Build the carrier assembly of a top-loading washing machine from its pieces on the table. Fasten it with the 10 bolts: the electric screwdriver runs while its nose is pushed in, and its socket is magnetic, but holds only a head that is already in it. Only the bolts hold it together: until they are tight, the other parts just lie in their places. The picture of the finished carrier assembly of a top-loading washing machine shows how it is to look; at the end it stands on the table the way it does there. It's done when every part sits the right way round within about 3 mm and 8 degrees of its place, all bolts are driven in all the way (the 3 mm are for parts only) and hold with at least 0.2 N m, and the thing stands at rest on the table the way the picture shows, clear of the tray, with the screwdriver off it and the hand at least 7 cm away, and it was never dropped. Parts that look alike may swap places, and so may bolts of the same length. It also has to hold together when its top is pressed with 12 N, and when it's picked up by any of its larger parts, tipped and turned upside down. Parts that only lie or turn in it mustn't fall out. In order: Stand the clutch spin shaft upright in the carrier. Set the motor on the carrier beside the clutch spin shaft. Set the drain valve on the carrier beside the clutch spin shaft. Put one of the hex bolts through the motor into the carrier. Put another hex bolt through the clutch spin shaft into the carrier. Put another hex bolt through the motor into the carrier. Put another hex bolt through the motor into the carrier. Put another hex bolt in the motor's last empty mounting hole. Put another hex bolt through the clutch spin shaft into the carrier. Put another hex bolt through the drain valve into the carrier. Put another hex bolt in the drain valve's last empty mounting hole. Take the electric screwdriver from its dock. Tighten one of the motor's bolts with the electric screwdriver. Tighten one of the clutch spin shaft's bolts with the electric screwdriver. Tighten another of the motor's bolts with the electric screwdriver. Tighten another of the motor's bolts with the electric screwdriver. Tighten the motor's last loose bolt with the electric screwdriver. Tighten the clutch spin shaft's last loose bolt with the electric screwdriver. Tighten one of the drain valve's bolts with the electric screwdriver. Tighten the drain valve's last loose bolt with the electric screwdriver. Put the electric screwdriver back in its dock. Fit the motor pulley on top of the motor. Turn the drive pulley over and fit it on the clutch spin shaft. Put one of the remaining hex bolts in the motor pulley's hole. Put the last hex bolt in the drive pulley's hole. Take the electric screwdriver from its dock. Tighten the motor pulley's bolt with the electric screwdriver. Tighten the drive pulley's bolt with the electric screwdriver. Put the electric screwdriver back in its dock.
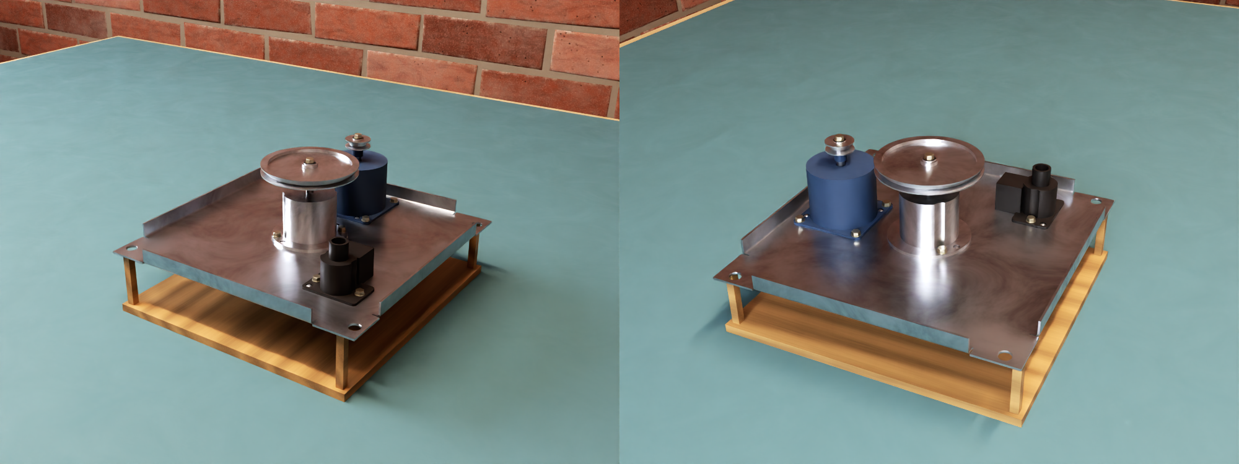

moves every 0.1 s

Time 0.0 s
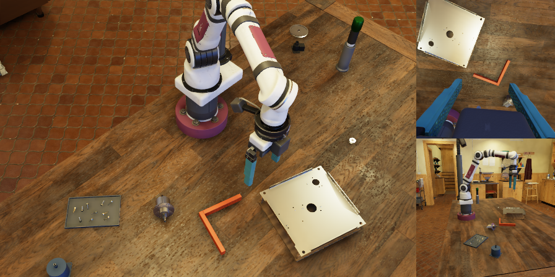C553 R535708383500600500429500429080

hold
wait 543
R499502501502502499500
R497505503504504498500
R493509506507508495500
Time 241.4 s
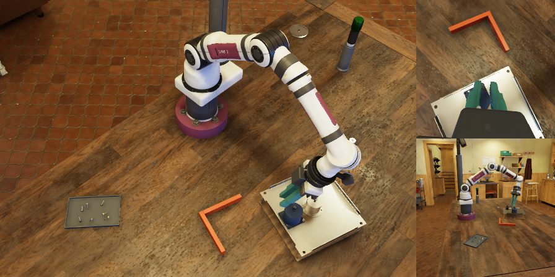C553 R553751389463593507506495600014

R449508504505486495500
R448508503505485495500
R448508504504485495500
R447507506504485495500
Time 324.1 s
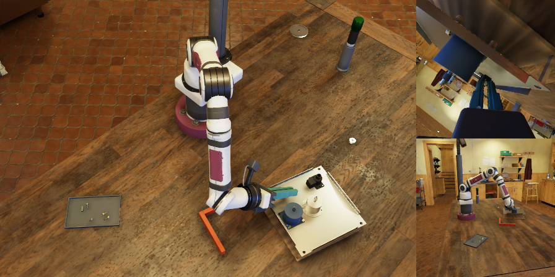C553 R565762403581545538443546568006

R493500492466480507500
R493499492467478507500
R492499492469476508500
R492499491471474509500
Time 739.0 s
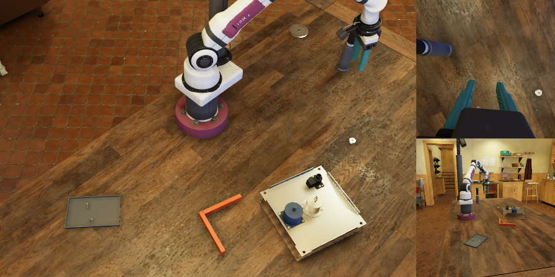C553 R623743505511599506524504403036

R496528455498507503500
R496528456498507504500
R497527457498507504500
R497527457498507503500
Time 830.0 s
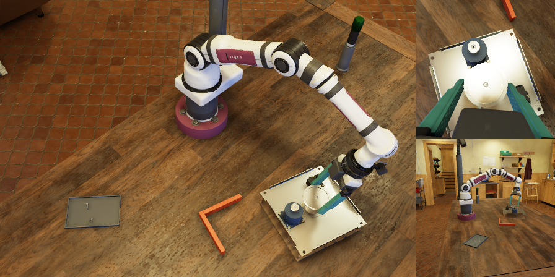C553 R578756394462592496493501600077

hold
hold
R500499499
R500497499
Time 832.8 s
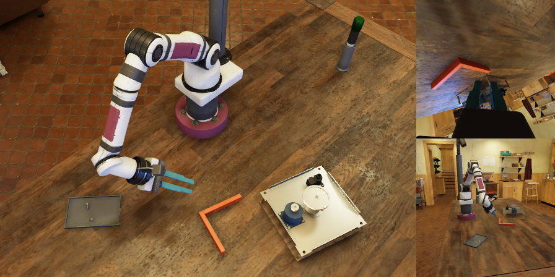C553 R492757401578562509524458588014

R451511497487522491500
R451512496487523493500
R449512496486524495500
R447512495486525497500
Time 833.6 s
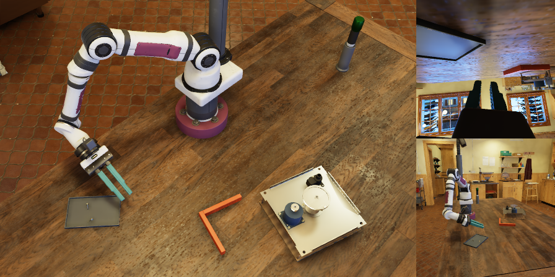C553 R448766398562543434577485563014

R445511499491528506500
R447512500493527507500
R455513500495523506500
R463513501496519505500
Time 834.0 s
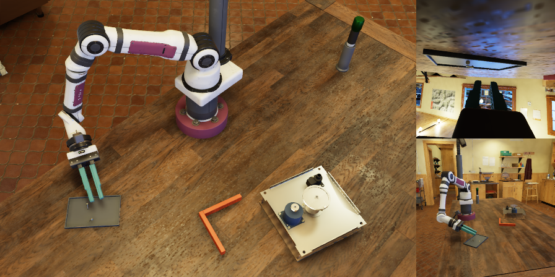C553 R428771398532538413594497534014

R474512501497513504500
R484511501499508503500
R492509500500504502500
R497506499
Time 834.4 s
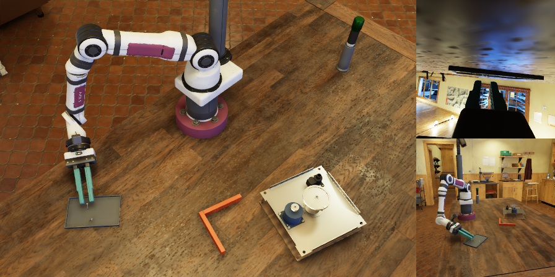C553 R422775398522537410597501524014

R499503499500501500500
hold
hold
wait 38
R500501501
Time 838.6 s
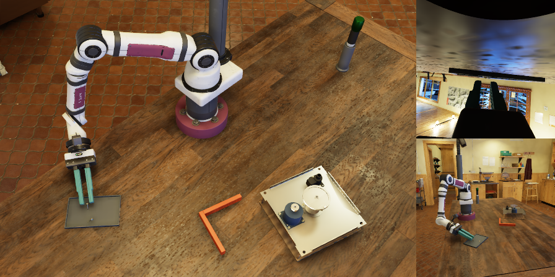C553 R421775398522537410597501524014

R500502501
R499504500500499500500
R499505500
R499505500500499499500
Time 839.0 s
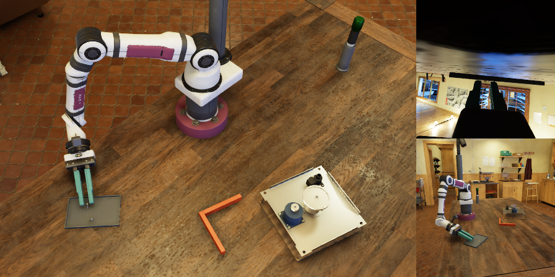C553 R421777398523537410597501525014

R500504500
R500502500500500500500
hold
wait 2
R500500500500500500494
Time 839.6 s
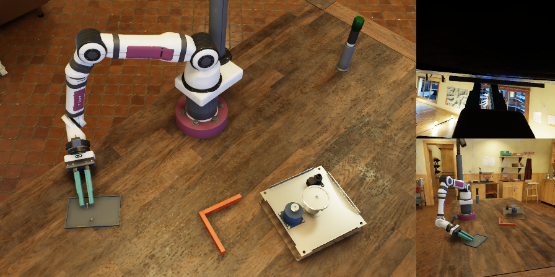C553 R421778398523537410597500525014

hold
hold
hold
R500500500500500500497
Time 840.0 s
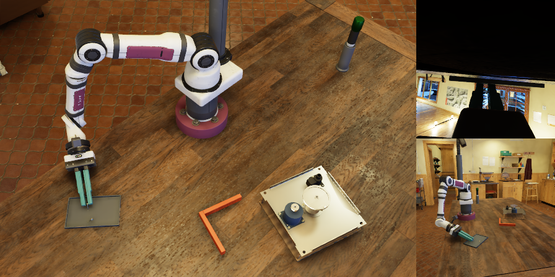C553 R421778398523537410597500525006

hold
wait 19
R500497500
R502494500500499502500
R506491500500498505500
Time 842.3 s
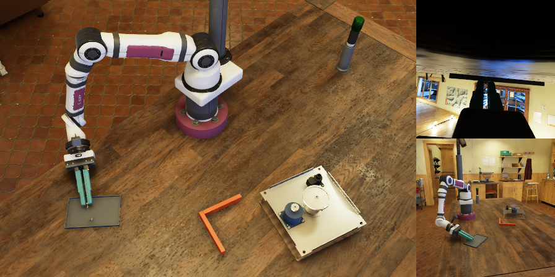C553 R421776398523537410597501525006

R513490499500495509500
R521489498500492515500
R530488497500488522500
R537489495500484528500
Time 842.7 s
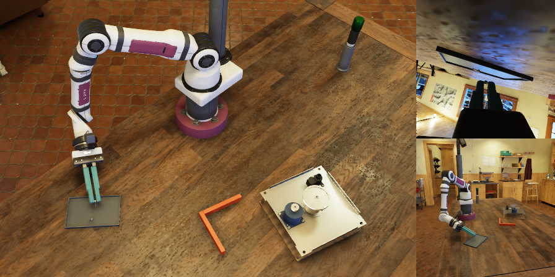C553 R430772397524543413591522535006

R541491495500481531500
R544492496501479532500
R545492496501477533500
R546491496500476532500
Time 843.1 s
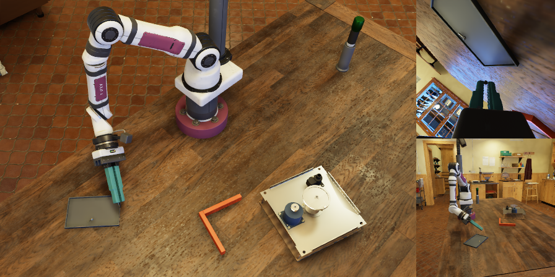C553 R447768395524555420559557557006

R547490496500474531500
R547491495500473530500
R547492495500472529500
R547492495500471528500
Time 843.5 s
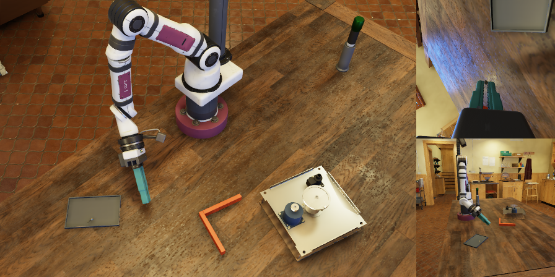C553 R467765393525567430505572570006

R547491495500470527500
R547492495500469526500
R547492495499468525500
R546492496499467523500
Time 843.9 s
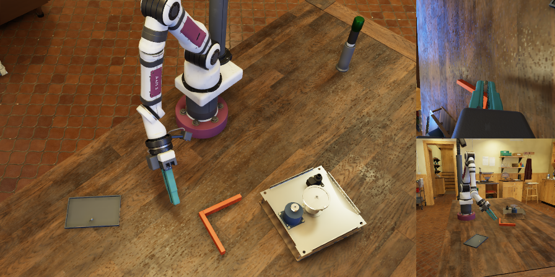C553 R484762392525576439455564562006

R545491496500467522500
R545491496500466521500
R545491496500465519500
R546491496500464518500
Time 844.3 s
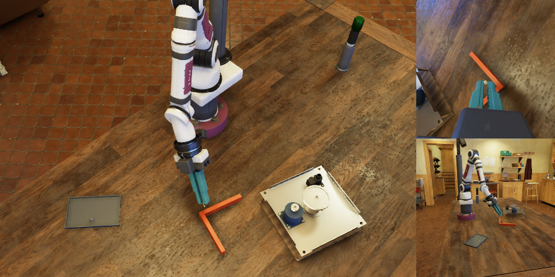C553 R505758391525585453412540525006

R547491495500463517500
R547491495500463515500
R547490495500463514500
R546489496500462513500
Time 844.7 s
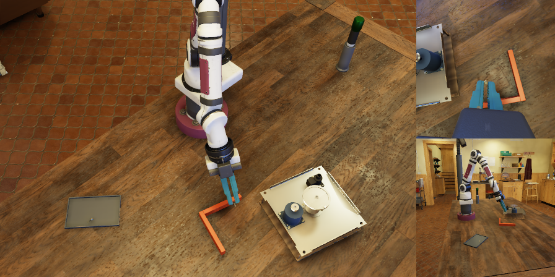C553 R525754389525591467405517475006

R545489495500462512500
R545489495500461510500
R546490495501462508500
R545491495501463507500
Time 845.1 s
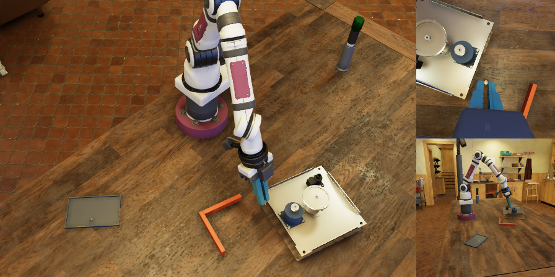C553 R544750388524595481431503428006

R541493496500466505500
R534496497500471504500
R526499497500478502500
R518502498501485501500
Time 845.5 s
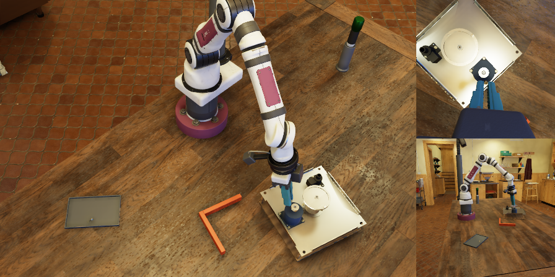C553 R558748387522597492466500406006

R511504499500491500500
R504504500
R501503500
hold
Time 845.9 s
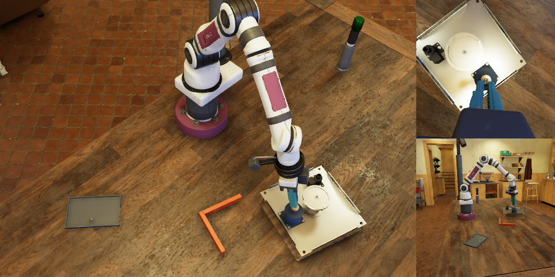C553 R561750387523597494474500403006

hold
hold
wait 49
R499503500
R499504500
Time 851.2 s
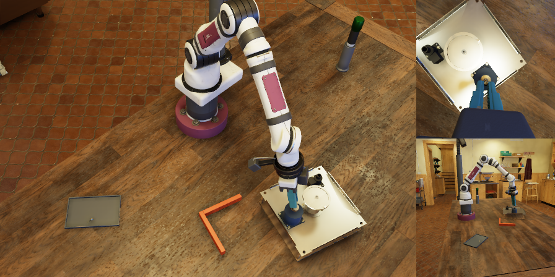C553 R560750387523597494474500404006

R500504500
R501503500
hold
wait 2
R500501501
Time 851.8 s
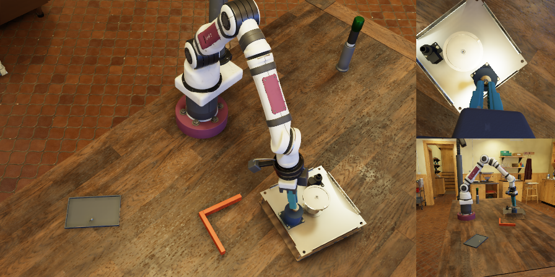C553 R561751387523597494474500404006

hold
hold
R499500500
hold
R500501500
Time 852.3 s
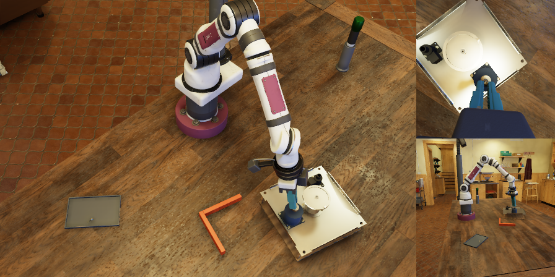C553 R561752387523597493474500404006

R500501501
R500501501
hold
hold
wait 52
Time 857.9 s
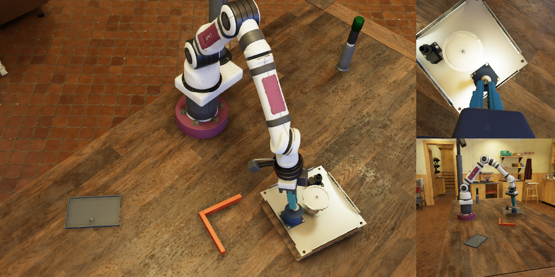C553 R561752387523597493474499404006

hold
hold
hold
hold
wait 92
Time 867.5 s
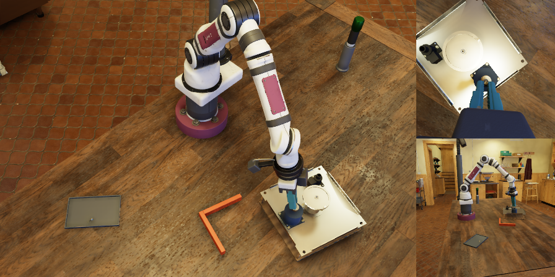C553 R561752387523597493474500404006

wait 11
R500501500
R500502500
R500503500501500501504
hold
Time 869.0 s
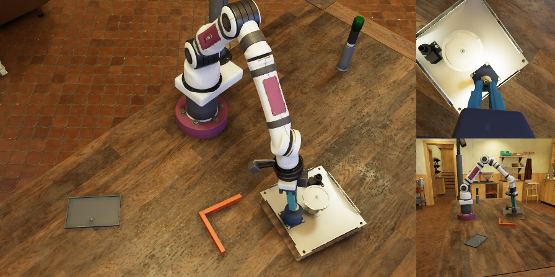C553 R561753387522597494474500404010

R500501500500500500500
R500497500
R499493500
R497490500500501500500
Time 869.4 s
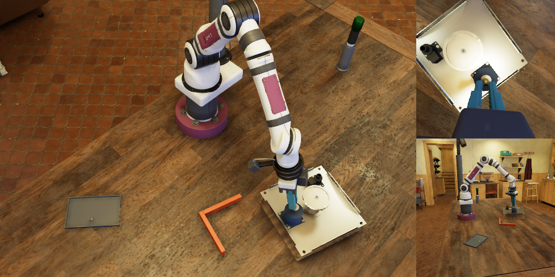C553 R560751387522597494474500404010

R494490500501503500500
R486492500502506500500
R477494500503510501500
R467499500504515501500
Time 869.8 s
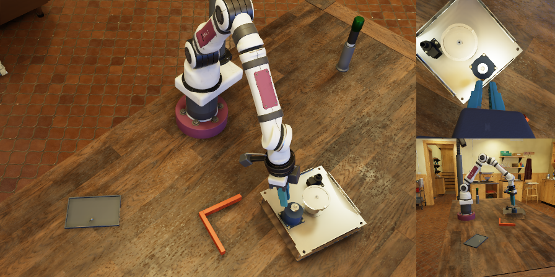C553 R553748387521597494463503407010

R459503501504519501500
R453507501505522502500
R449510501505523502500
R448511501505524502500
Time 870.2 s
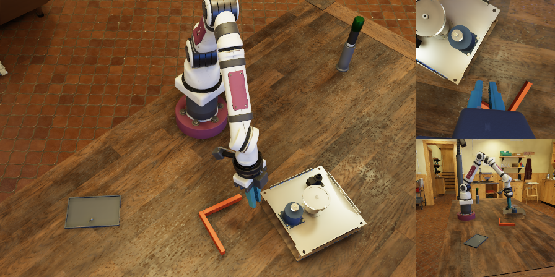C553 R533751387519598495436508424010

R448510501505524502500
R448510501505525503500
R448512501505525503500
R447512501505524503500
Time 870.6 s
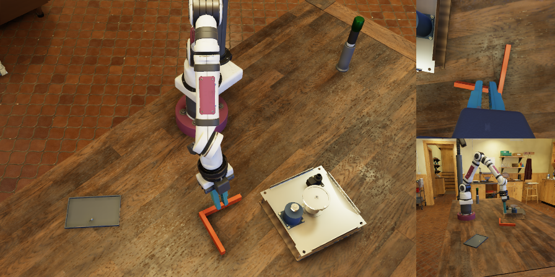C553 R512756387515599496413511452010

R446512500505524503500
R446512500504525503500
R446512501504525503500
R447511502503525503500
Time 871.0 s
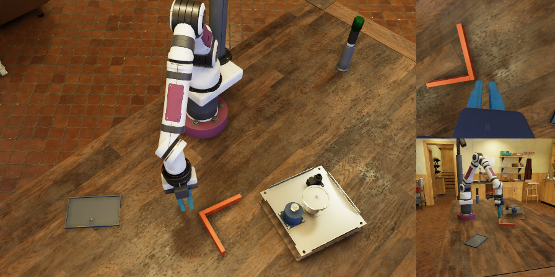C553 R490760388512599497402512485010

R448511502503525503500
R447511502503525504500
R446512501503524504500
R446512500503525504500
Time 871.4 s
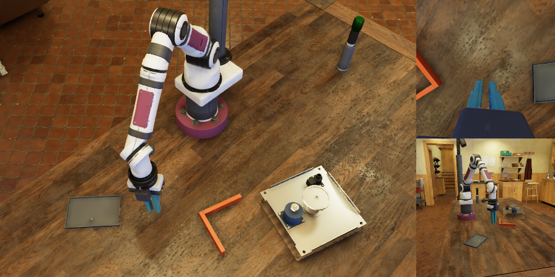C553 R468765388508600498403508521010

R447512500502525503500
R447511501502525503500
R447510501502524504500
R449510500501524504500
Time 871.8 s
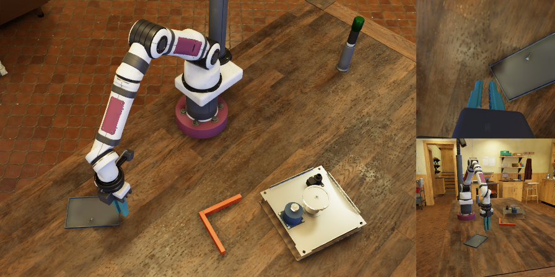C553 R449769388505600499414505550010

R451511500501523504500
R457512500501519503500
R466512500501515503500
R476512501500511503500
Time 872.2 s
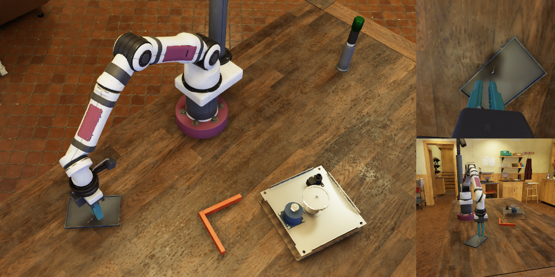C553 R431774388502600500431501572010

R485511500500507502500
R492508500
R497506500
hold
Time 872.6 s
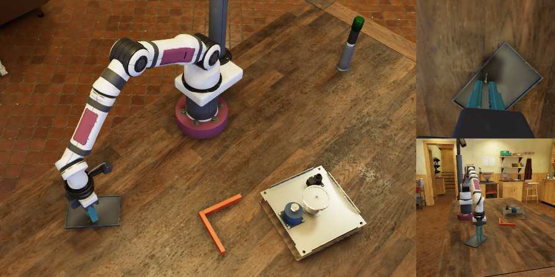C553 R427777389501600500435500576010

hold
hold
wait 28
R500501500
R500503500500501500500
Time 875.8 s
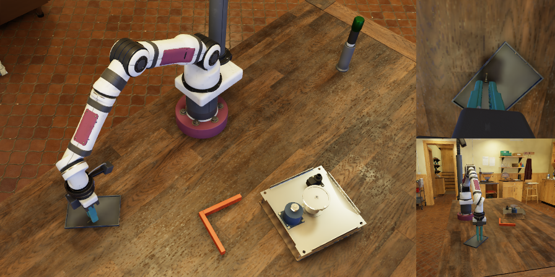C553 R427778389500600500435500576010

R501504500
R501505500
R500505500
R500504500
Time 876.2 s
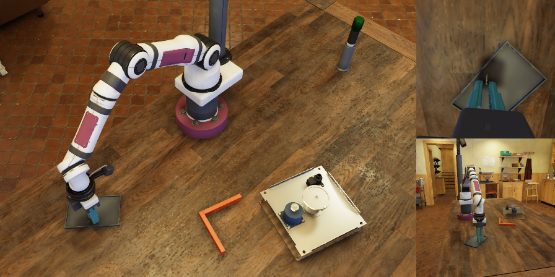C553 R427780389500600500436500577010

hold
R500500500
R500500500500500500497
hold
R500500500500500500497
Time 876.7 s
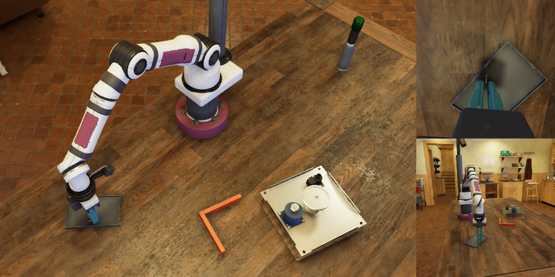C553 R427780389500600500436500577006

R500500500500500500497
hold
hold
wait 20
R500499500
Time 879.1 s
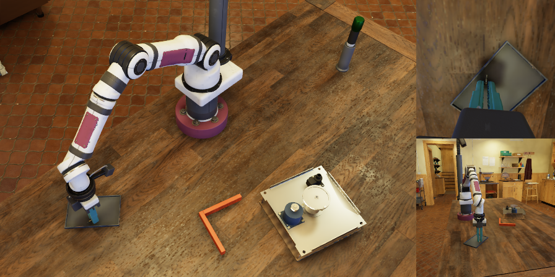C553 R427780389500600500436500577006

R500497500
R501495500
R506492500501501499500
R513489501502502497500
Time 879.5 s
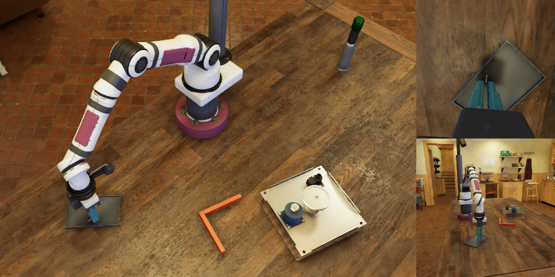C553 R428778389501600500436500577006

R522487501502502494500
R531487501502502491500
R542488501503503489500
R549489501504504487500
